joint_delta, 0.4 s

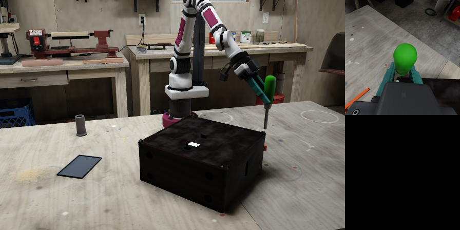R joints -8 16 109 49 28 -83, 490 153 259, 56 43 -71, 61 -80 0, 29. Camera 1333 -389 553, -91 24 -34, 26 97 0

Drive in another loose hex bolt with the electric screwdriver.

R501503513535491467471
